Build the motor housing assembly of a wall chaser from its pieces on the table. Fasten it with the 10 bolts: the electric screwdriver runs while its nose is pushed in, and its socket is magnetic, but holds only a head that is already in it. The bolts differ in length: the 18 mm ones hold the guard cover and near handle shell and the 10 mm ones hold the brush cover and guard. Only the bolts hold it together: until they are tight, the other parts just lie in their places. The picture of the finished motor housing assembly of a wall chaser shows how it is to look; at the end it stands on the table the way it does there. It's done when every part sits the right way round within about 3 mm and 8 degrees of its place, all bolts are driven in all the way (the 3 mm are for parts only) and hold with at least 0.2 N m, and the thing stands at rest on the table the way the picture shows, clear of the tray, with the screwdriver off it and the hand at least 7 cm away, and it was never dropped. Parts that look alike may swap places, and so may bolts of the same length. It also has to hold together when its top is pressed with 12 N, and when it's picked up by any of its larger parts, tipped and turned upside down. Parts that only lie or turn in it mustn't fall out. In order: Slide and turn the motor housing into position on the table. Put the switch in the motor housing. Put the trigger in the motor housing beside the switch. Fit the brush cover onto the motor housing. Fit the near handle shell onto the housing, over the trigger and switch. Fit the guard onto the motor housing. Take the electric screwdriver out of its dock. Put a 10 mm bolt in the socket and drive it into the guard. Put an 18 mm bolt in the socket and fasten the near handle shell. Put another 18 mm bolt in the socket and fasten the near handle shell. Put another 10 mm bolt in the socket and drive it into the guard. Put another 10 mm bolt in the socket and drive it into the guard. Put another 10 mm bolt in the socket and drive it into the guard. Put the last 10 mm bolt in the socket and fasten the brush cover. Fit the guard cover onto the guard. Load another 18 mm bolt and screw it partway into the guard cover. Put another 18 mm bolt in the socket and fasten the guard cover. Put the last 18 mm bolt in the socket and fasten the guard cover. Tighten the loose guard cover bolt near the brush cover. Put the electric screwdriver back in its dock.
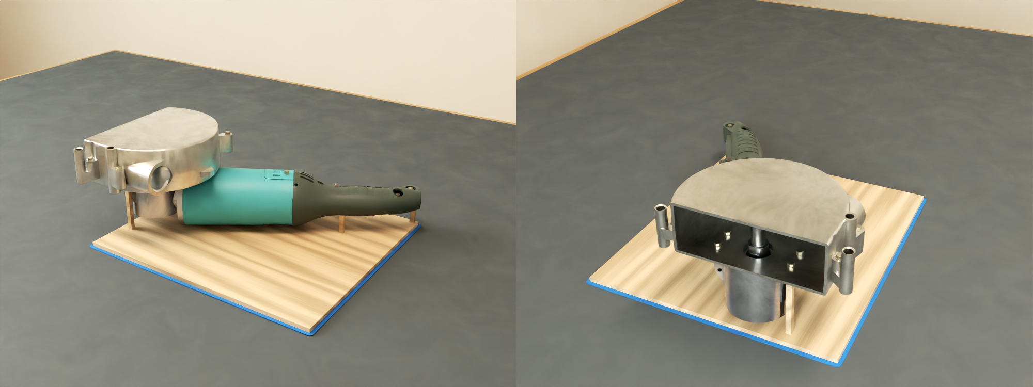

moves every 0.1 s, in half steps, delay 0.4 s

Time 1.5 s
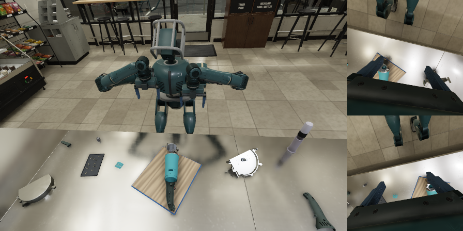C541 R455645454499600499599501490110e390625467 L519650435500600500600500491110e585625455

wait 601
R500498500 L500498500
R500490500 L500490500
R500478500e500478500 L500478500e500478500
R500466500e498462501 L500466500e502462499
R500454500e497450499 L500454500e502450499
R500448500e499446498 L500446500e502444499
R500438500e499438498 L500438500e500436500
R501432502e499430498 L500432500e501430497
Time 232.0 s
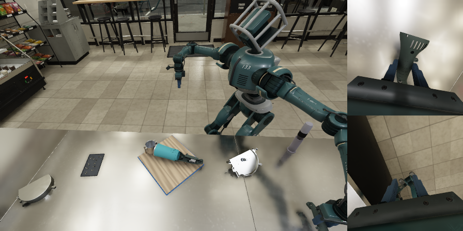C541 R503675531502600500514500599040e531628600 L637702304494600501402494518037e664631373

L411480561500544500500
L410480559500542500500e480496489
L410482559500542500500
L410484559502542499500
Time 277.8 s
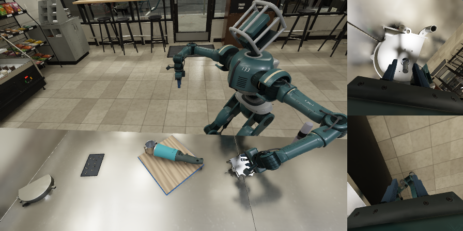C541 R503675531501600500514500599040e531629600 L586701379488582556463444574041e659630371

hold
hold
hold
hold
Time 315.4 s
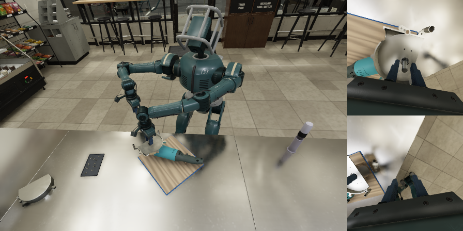C541 R431675454501600501445500584040e406630523 L455690407500600499437501578030e528629419

L544442495
L565446497502496499500
L581452498502492499505
L595458496500486500500
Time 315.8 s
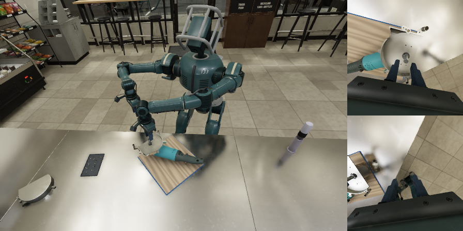C541 R431675454501600501445500584040e406630523 L457680408500600499437501578030e530624418

L604464496502482499504
L607468497502480499500
L609472498501478497500
L611474497501476497500
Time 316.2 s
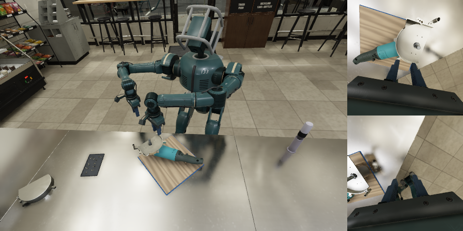C541 R431675454501600501445500584040e406630523 L471669407500600499434501575035e544616408

L612476495502476499503
L614478494502478499500
L615480496502478499500
L614484498502476499500
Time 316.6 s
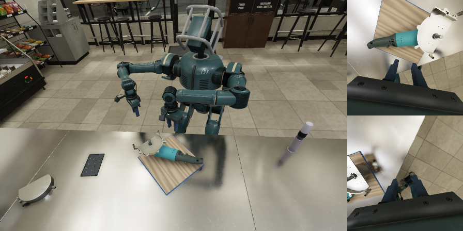C541 R431675454501600501445500584040e406630523 L493662407500600499424501564034e565611399

L614486498499476498504
L612486499499478498500e610500524
L609486498502478499500
L610486496502476499500
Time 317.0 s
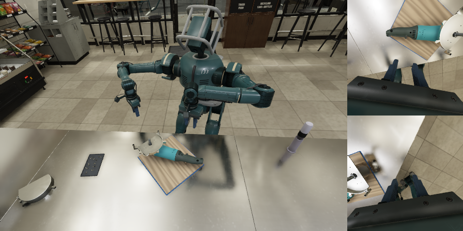C541 R431675454501600501445500584040e406630523 L517658406500600499414500551037e589609397

L610488496502476499504
L610488496502478499500
L610488496501478497500
L611488493501476497500
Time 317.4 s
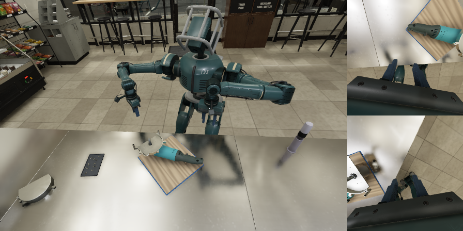C541 R431675454501600501445500584040e406630523 L540655406499600499407500536041e612610402

L613488492502476499504
L614488494500478500500
L608490495499480498500
L576494498501484497500
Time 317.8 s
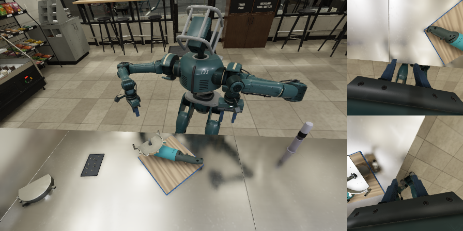C541 R431675454501600501445500584040e406630523 L563652405500600499402500520045e633616413

L549496497502490499500
L538498496502492499500
L536498497500492500505
L536498497500492500500e516504530
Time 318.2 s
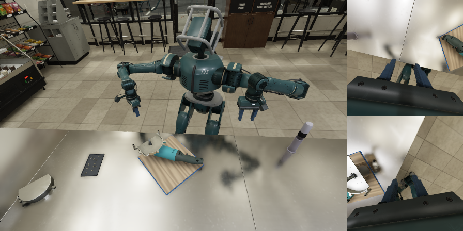C541 R431675454501600501445500584040e406630523 L586650404499600499400499505049e649624428

L542498496500492500500e519496537
Re500502500 L568496495499486498500e528492560
L597496495499482498500e532494580
Re500508500 L610496496500478500500e530488590
